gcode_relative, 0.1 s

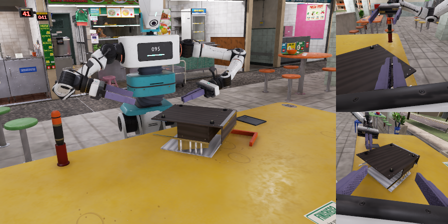R 486 -248 238, 20 91 -35, 98 -21 0, 128. L 412 39 179, 8 -97 -25, -99 -12 12, 6. Base. Camera 1559 -531 500, -88 37 -29, 40 92 -4

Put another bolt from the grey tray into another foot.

T2 G91 G1 X-3.6 Y-1.1 Z-0.9 A-0.1 B-0.5 C-0.1 S0.1
